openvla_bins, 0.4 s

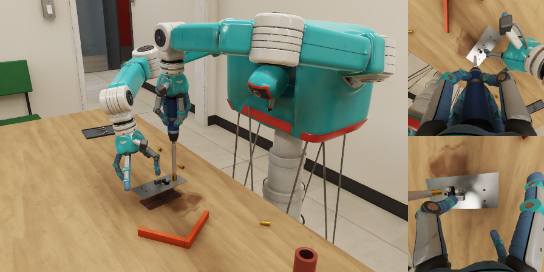R -176 105 1008, 22 91 34, -97 15 21, 86, tips 0 -50 123, 96 0 108, 0 50 123, -97 0 108. L -82 -41 962, -2 92 39, -84 19 -51, 23, tips 0 17 122, 19 0 122, 0 -19 122, -18 0 123. Base. Camera 1315, 1 -92 -38

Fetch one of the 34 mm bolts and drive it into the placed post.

129 138 134 128 128 128 175 128 128 128 128 128 128 128 128 128 128 128 128 128 128 128 128 128 128 17 128 128 128 128 128 128 128 128 128 128 128 128 128 128 128
